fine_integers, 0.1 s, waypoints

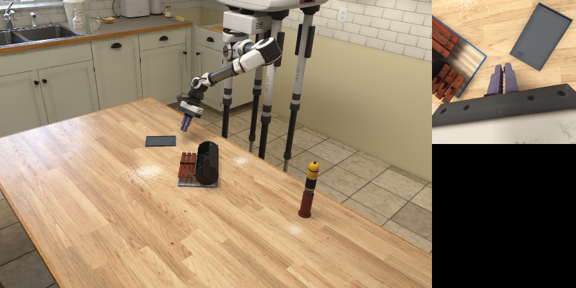R 631 75 87, 47 5 -88, 9 -100 0, 6. Base. Camera 1571 1298 891, -60 -63 -50, -74 67 4
63112,7459,8734,-30198,-1409,-7595,621,0,0,0

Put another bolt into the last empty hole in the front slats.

62958,8909,8875,-30750,1014,-6548,418,45,3,1
